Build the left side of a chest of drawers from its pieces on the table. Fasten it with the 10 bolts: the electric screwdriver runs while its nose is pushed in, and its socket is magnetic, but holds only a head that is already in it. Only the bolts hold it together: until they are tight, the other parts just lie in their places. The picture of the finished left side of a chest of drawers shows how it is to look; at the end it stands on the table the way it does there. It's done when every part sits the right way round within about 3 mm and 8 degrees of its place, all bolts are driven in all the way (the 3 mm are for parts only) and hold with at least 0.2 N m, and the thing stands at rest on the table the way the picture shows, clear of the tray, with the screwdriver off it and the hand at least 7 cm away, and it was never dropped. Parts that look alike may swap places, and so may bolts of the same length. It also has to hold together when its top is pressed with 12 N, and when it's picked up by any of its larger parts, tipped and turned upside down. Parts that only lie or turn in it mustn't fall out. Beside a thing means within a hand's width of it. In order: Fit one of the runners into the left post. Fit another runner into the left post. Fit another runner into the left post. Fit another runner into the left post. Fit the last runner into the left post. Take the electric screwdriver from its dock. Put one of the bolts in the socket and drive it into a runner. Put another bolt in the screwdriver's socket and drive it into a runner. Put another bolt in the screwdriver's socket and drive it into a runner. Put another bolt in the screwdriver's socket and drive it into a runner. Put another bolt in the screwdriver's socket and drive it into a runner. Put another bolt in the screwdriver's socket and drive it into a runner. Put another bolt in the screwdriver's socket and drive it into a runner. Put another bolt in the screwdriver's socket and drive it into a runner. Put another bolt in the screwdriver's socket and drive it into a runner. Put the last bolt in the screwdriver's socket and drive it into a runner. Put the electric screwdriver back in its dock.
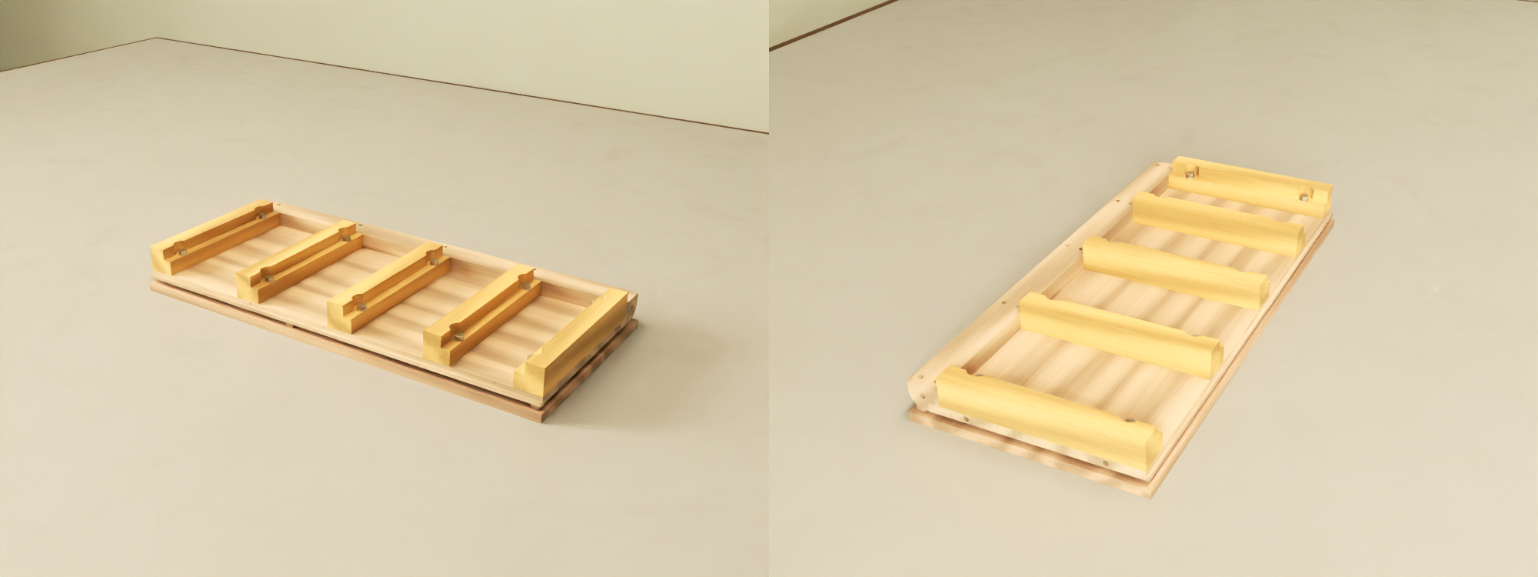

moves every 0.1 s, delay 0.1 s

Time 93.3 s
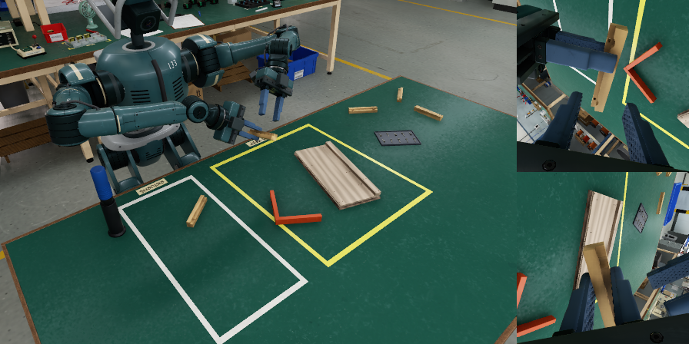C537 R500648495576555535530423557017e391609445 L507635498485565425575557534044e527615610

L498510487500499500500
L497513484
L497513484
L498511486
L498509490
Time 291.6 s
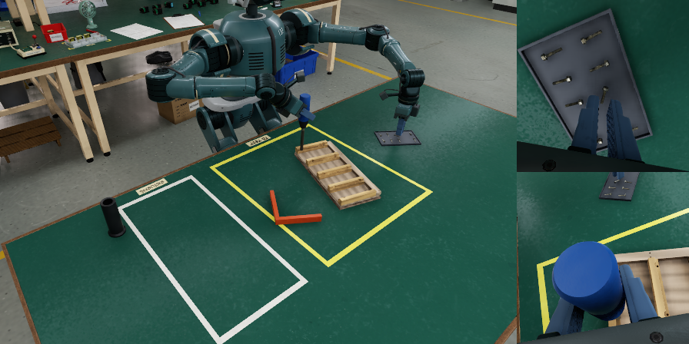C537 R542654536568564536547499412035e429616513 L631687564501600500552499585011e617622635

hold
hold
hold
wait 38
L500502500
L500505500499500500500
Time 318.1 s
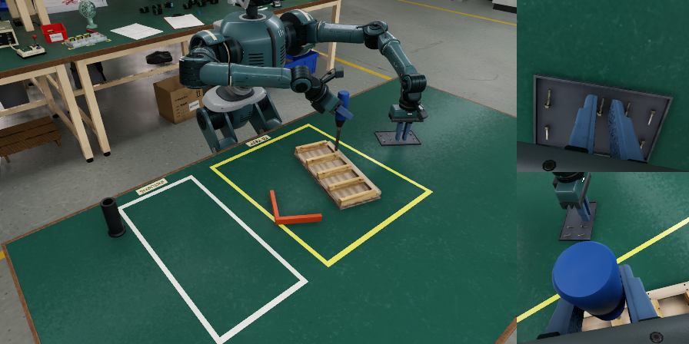C537 R570646524573564523531499405035e455605511 L629688552500600502400500500014e612616624

hold
hold
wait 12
R499500500
R499503501 L500502500
R500505501 L500505500
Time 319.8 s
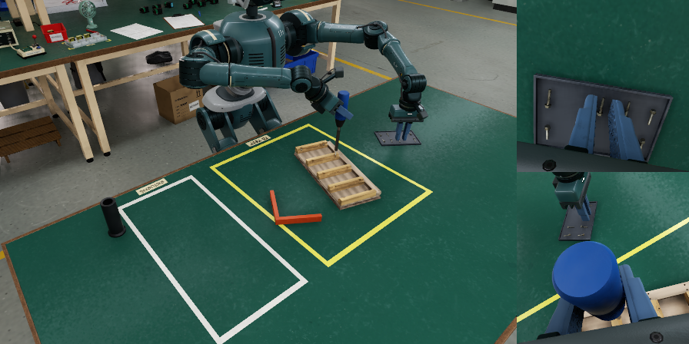C537 R570647524573564523531499405035e455605511 L629688552500600502400500500014e612616623

R500504500 L500506500499500501500
L500505500
R500501500 L500503500
R500501500 L500502500
R500502500 L500502500
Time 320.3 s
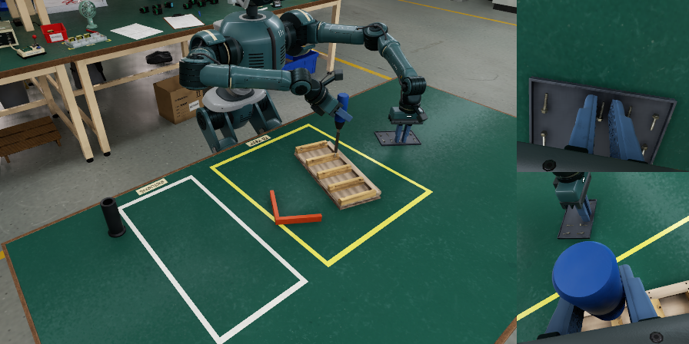C537 R570648524573564523531499405035e455606511 L629690552499600501400499500014e612617624

R499503500 L500502500
R499504500
R499503500
R499502500
R500501500
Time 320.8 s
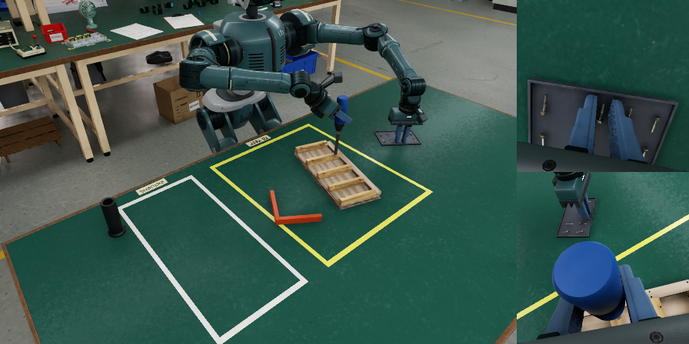C537 R570650524573564523531499405035e455607511 L629691552499600501400499500014e612618623

hold
hold
hold
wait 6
L500501500500500500486
R500501500
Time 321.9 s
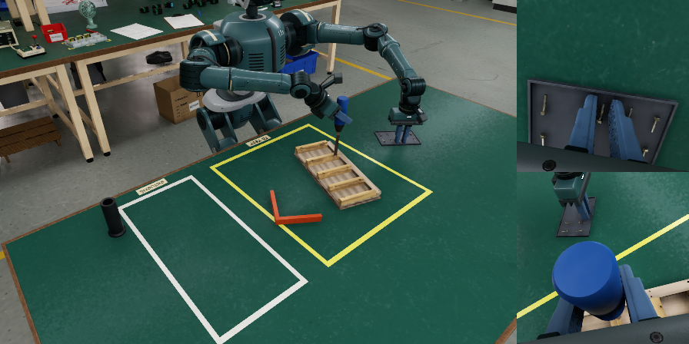C537 R570651524573564523531499405035e455607511 L629691552499600501400499500010e612618623

R500502500
R500503500
R500504500
R500506499
R500508499
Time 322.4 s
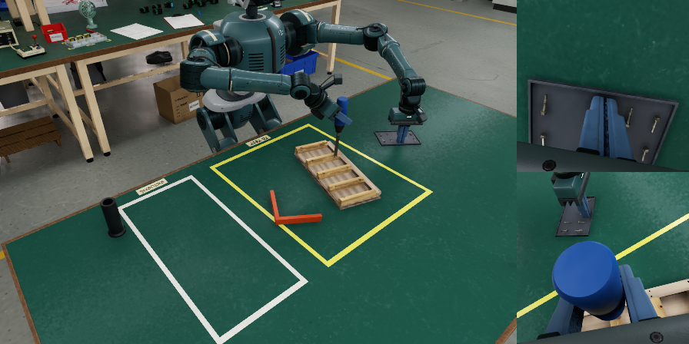C537 R570652524573564523531499405035e455608511 L629691552500600501400500500002e612618623

hold
R500506500
hold
L500500500
R500506501 L500497500
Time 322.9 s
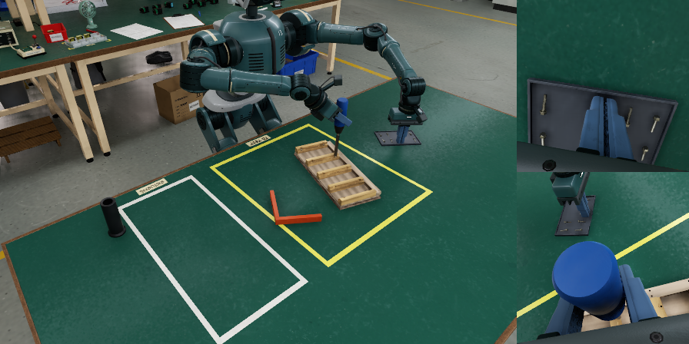C537 R570652524573564523531499405035e455608511 L629691552499600501400499500002e612618623

L501492500
L501484500500499500500
L499479499499497501500
L495477497498491503500
L491477494496484507500e501488505
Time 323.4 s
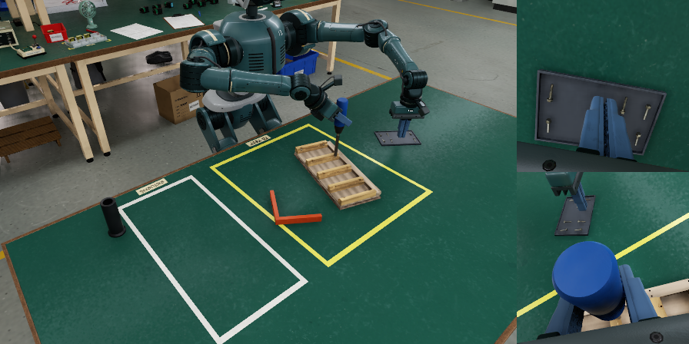C537 R570652524573564523531499405035e455608511 L628683552498600500400498496002e612615625

R500506500 L484480491494474511500
L479483488493466515500
L476484487493463519500
L475485487494462522500
L475486487497462524500
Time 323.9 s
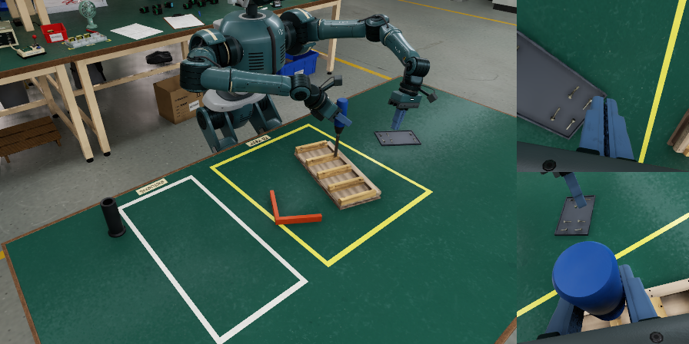C537 R570653524573564523531499405035e455607511 L617672546474594478428466439002e615611632

L475486486499463526500
L475487486501464528500
L475488486503465530500e503504510
R500506500 L475490487505467532500
L476491487507470534500
